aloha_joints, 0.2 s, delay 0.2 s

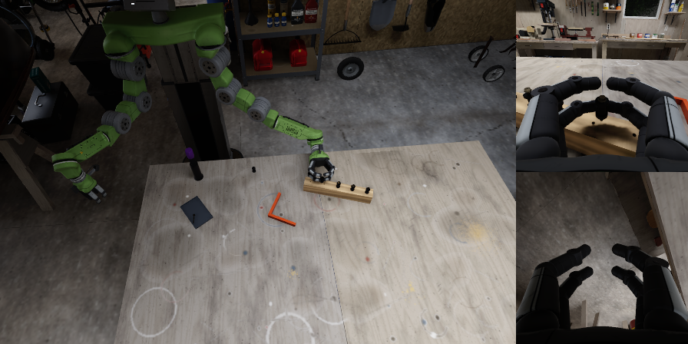R joints 20 14 70 27 122 145 42, 559 -370 137, 0 -1 -100, 50 87 -1, 28, tips 18 -22 147, 18 22 147, -18 22 147, -18 -22 147. L joints 66 15 36 26 118 -79 8, 530 644 112, 100 1 0, 1 -100 0, 6, tips 18 12 130, 18 -9 130, -18 -12 131, -18 12 131. Torso joints 629. Base. Camera 1316 402 1286, -59 -3 -81, 4 100 -7
[1.156, 0.270, 0.627, 0.447, 2.064, -1.370, 0.140, 0.04, 0.018, 0.012, 0.130, 0.018, -0.009, 0.130, -0.018, -0.012, 0.131, -0.018, 0.012, 0.131, 0.346, 0.244, 1.228, 0.472, 2.129, 2.534, 0.734, 0.22, 0.018, -0.022, 0.147, 0.018, 0.022, 0.147, -0.018, 0.022, 0.147, -0.018, -0.022, 0.147, 0.629, 0.000, 0.000, 0.000]

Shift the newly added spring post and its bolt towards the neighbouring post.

[1.163, 0.346, 0.571, 0.410, 2.073, -1.381, 0.125, 0.04, 0.018, 0.012, 0.129, 0.018, -0.010, 0.130, -0.018, -0.009, 0.130, -0.018, 0.010, 0.130, 0.347, 0.243, 1.229, 0.473, 2.129, 2.533, 0.733, 0.22, 0.018, -0.022, 0.146, 0.018, 0.022, 0.147, -0.018, 0.022, 0.147, -0.018, -0.022, 0.147, 0.629, 0.000, 0.000, 0.000]
